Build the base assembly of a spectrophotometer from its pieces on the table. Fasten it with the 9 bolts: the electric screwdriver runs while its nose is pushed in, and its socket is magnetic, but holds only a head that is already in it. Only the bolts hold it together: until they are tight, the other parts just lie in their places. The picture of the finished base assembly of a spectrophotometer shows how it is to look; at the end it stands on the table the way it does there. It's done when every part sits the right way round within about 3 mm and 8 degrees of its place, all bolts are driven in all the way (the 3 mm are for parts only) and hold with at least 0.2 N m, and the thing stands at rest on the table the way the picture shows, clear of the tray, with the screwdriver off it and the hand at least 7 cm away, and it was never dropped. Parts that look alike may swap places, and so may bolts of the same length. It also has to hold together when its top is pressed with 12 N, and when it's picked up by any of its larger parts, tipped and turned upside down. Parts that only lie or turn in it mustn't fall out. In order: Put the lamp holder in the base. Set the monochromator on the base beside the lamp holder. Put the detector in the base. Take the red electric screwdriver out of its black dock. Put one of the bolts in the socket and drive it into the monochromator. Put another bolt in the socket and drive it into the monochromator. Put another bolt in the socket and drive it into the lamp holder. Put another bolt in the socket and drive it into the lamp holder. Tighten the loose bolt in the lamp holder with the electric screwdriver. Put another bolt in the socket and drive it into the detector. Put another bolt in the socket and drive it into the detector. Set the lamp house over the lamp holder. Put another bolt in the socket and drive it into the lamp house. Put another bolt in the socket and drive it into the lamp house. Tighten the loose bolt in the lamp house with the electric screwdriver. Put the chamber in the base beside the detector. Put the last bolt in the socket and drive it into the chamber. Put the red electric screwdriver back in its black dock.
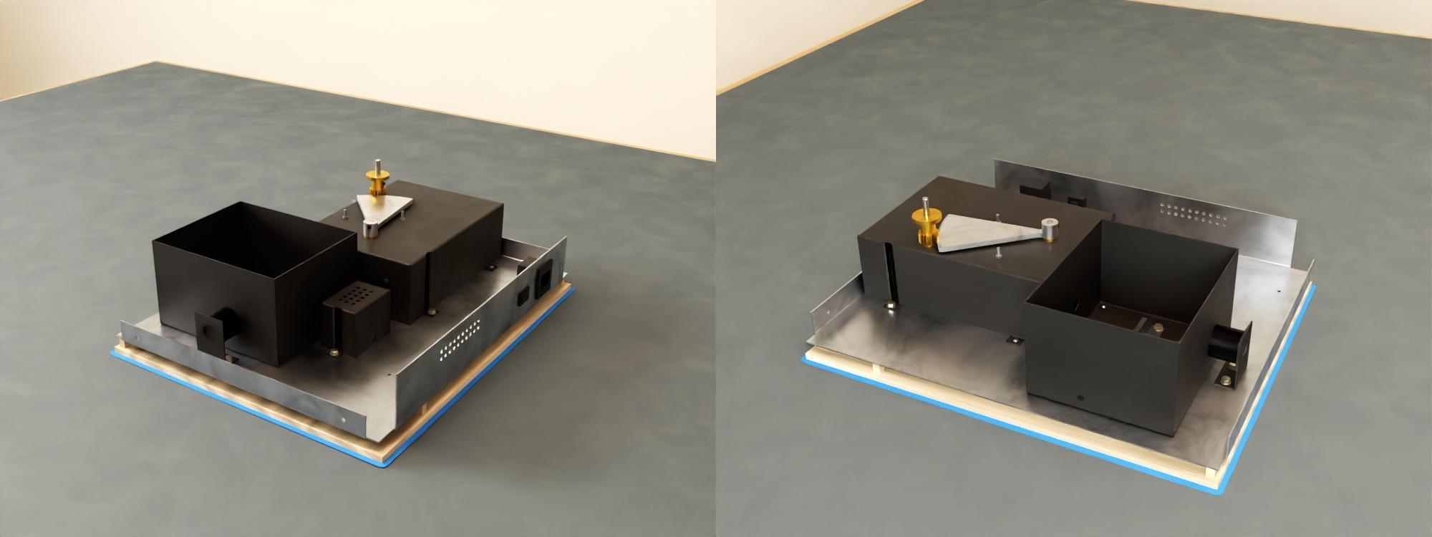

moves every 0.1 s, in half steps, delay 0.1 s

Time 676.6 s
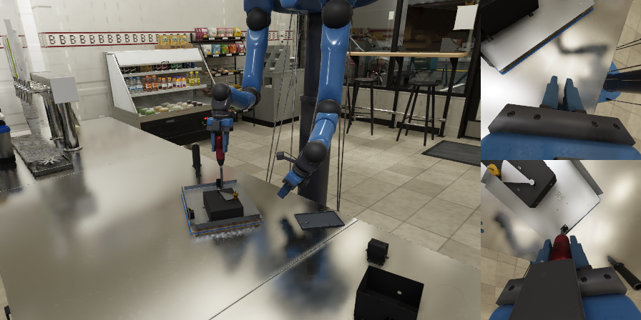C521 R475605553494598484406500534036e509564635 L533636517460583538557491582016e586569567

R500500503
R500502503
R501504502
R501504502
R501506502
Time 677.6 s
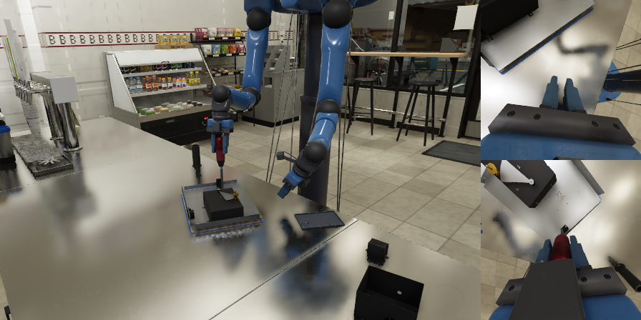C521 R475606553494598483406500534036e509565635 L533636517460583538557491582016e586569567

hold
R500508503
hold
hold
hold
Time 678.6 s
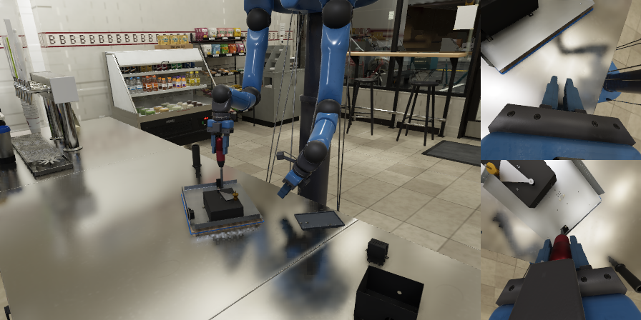C521 R475607553493598483406499534036e509565635 L533636517460583538557491582016e586569567

hold
hold
hold
hold
hold
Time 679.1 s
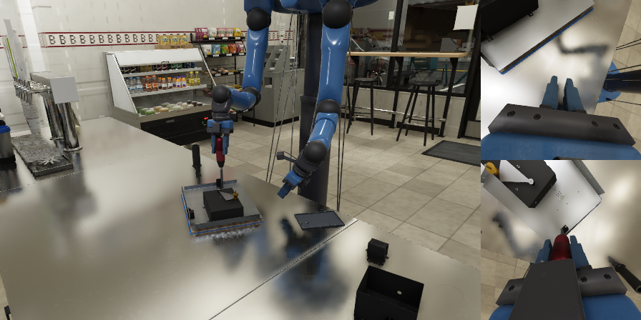C521 R475607553494598483406500534036e509565635 L533636517460583538557491582016e586569567

R500508503
hold
R500508503
hold
hold
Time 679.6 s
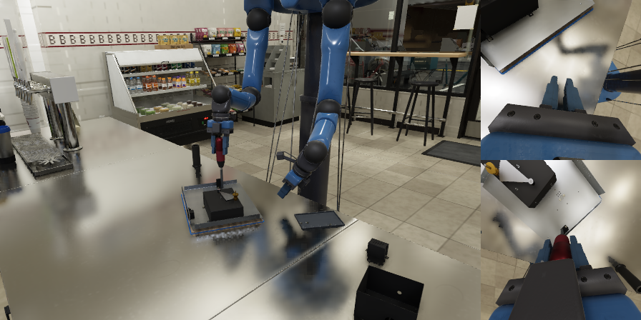C521 R475607553494598483406500534036e509565635 L533636517460583538557491582016e586569567

hold
hold
hold
hold
hold
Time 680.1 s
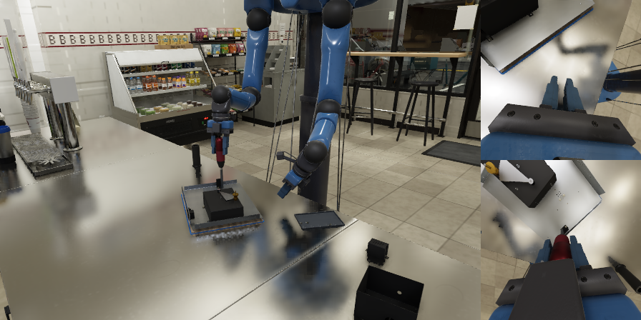C521 R475607553494598483406500534036e509565635 L533636517460583538557491582016e586569567

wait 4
R500502503
R500498503
R501496502
hold
hold
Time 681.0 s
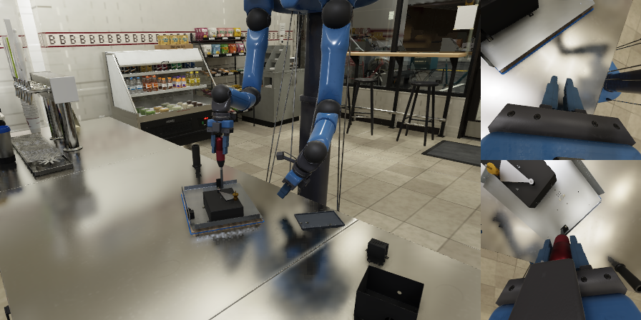C521 R475607553494598483406500534036e509565635 L533636517460583538557491582016e586569567

hold
hold
hold
hold
hold
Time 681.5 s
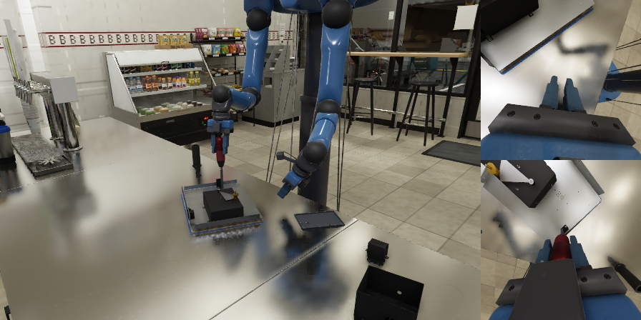C521 R475607553494598483406500534036e509565635 L533636517460583538557491582016e586569567

hold
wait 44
R500498503 L500496500
R500496503 L500492500
R501492502 L500486500
R502486499 L501476502
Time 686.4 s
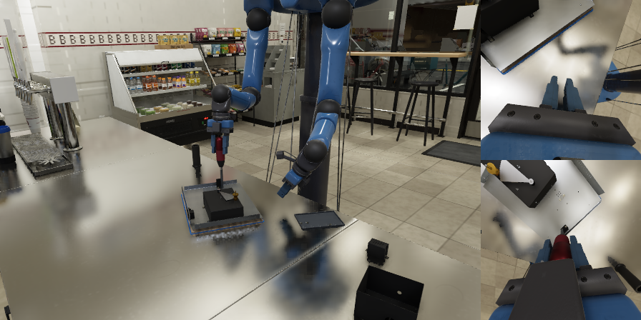C521 R475607553494598483406500534036e509565635 L533635517460583538557491582016e586569568

R502476499 L501468502
R503464498 L501460502501498502500
R505454494 L500454500
R509446488 L502452499
R509444488500502500500 L500454500
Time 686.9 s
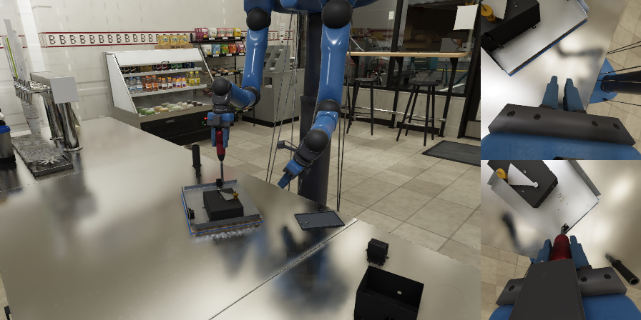C521 R476598552494599484406499534036e509564633 L533625517459583537556491582016e586569569

R501446494497504500500 L500462500
R487452502496508501500 L500472500500502500500
R471460514497512502500 L500480500
R452468526497516502500 L501488502
R430478537494520502500
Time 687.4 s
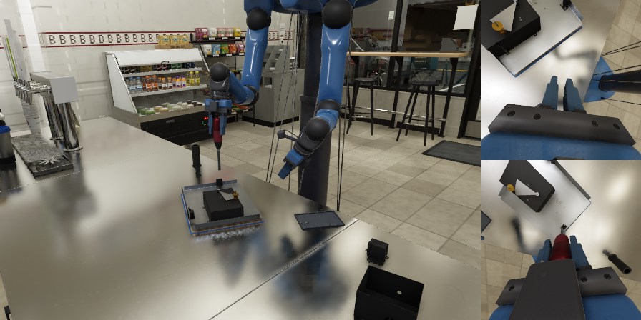C521 R472586553491598482409499541036e507562629 L534617517459583538557491582016e586569569

R416484545492522503500
R410484550494524505500
R408484551494524505500
R408484551494524505500 L500498500
R410484550495524506500
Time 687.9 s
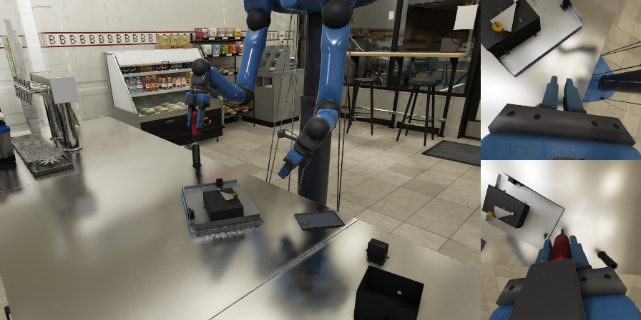C521 R448582566484596478420500560036e500563634 L534616517459583538557491582016e587569569

R411486548495522506500
R421488544495520506500
R434488539496518505500
R450488530497514502500
R466490518497508502500
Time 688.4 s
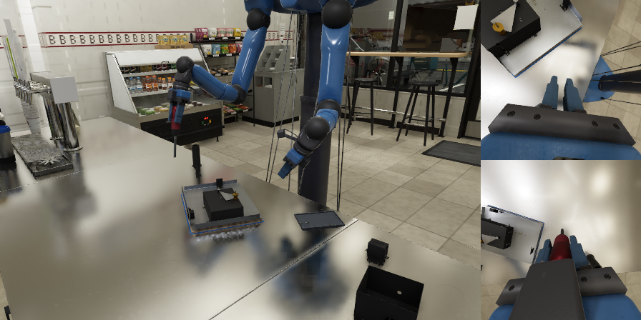C521 R425578578475594478434500575036e492561638 L533616517459583538557491582016e586569569

R480494510500506503500
R492496506
hold
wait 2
L501500502
R503506500e501510502 L500510500e500510500
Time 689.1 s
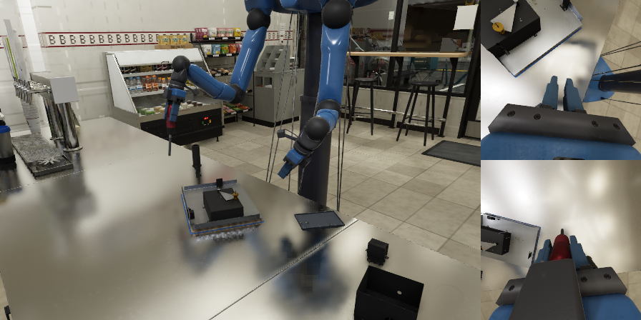C521 R422578580474594478436500577036e491561638 L534616517459583538557491582016e586569569

R503522500e501526502 L500526500e500526500
R500538500e500542500 L500540500e500542500
R500548500e498552501 L500548500e500552500
R500552500e498560501 L500554500e500560500
R500554500e497564500 L501556502e500564500
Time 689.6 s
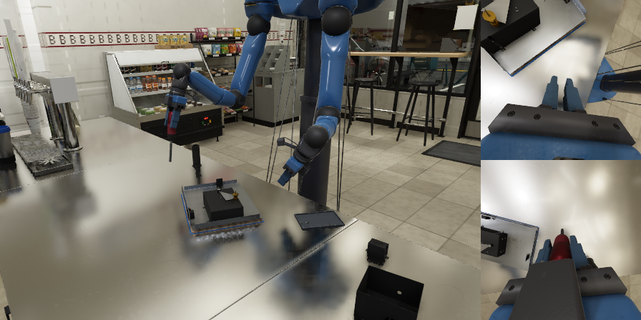C521 R422588580474594478436500577036e492571638 L533627517459583538557491582016e586579569

R501548502e496564498 L501550502e500566500
R501538502e495558496 L503542500e499562498
R501526502e494546495 L502528499e499550498
L500512500
hold
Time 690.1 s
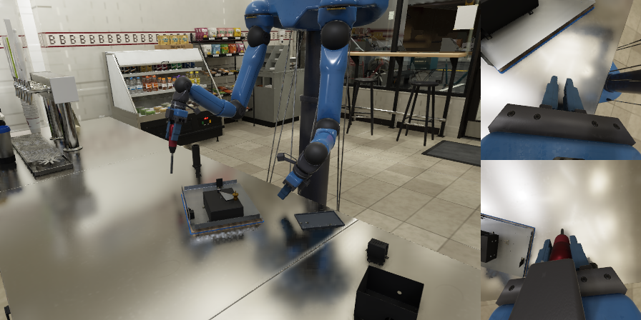C521 R422600580474594478436500577036e491582638 L534638517459583538557491582016e586590569

hold
R503500500 L501500502
hold
hold
hold
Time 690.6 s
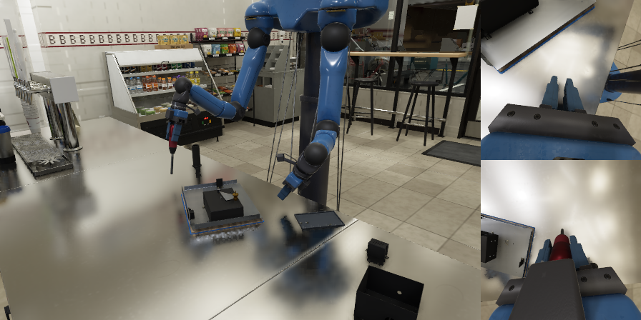C521 R422600580474594478436500577036e491582638 L533638517459583538557491582016e586590569

hold
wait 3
L505498494499500498500
L510498487496500498540
L519496476493500498540
L530492460492500496540
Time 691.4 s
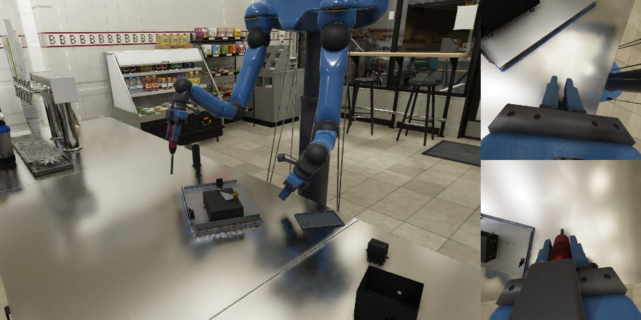C521 R422600580474594478436500577036e491582638 L535638516460584537557491582016e586590569

L541488445488500494536
L551488435487502492500
L557486425486502491500
L559486421483502490500
L560484420483504488500
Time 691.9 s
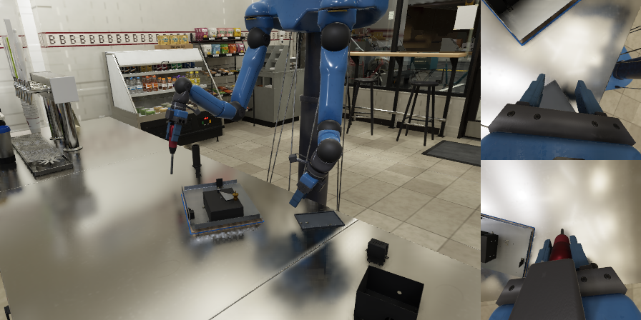C521 R422600580474594478436500577036e491582638 L546635500465590527557497582060e586588561

L562484419483504488500
L562482419485504486500
L563482421485504486500
L565482419486504485500
L565482419486504485500
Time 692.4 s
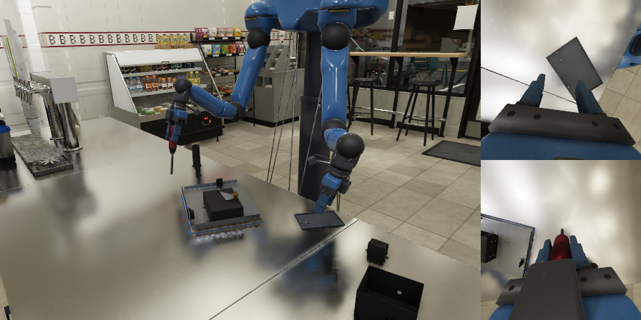C521 R422600580474594478436500577036e491582638 L565630475478597514560503580060e588582544

L562482419488504484500
L562484419488504484500
L559484421488506484500
L556488428491506484500
L546494441492504486500
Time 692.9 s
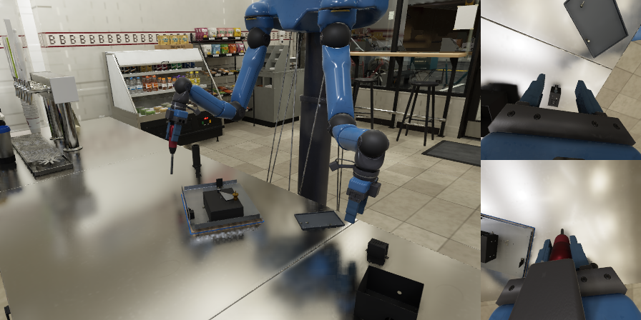C521 R422600580474594478436500577036e491582638 L582626453493600504564502576060e590573528

L537502453494502489500
L525510467497502492500
L516514481496502495500
L508514491498500497500
L502512496
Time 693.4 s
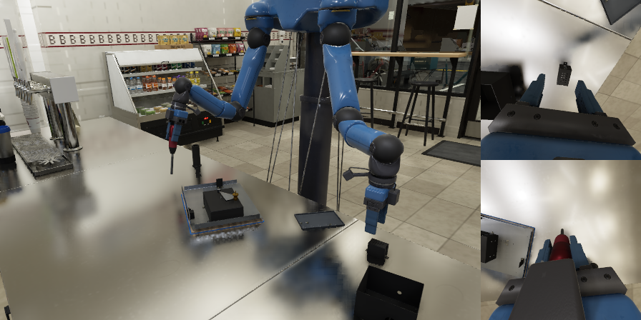C521 R422600580474594478436500577036e491582638 L590628442500600501566499575060e591568522

L500508500
hold
hold
hold
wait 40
L503504500
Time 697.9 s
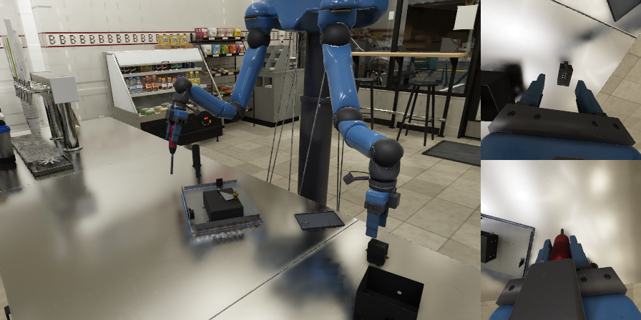C521 R422600580474594478436500577036e491582638 L590629442501600500566499575060e591568522

L506508501500500500490
L507512502
L507518502
L510524503e504508502
L511526502
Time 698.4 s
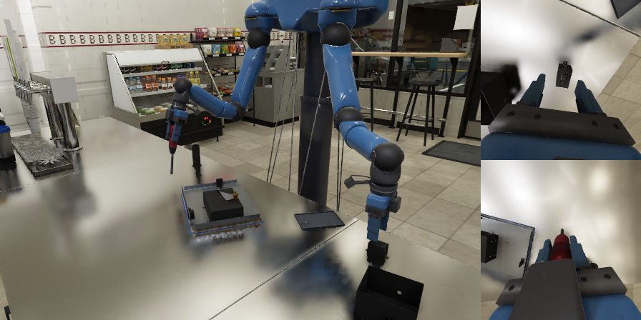C521 R422600580474594478436500577036e491582638 L592633442501600501566499575052e591568522

L511524502
L510518500
L507514502
L504508502
L501504502500498500500
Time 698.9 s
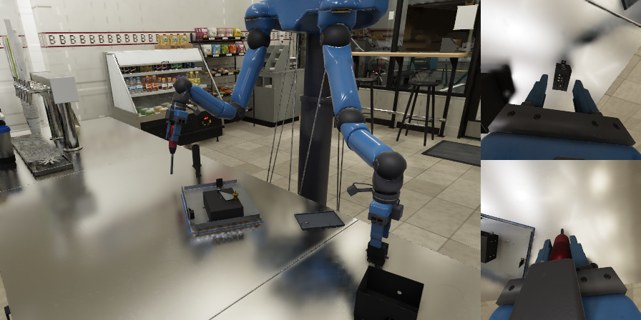C521 R422600580474594478436500577036e491582638 L594639443501600501566499575050e592569522

hold
hold
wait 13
L501502502
L503506500
L503512500
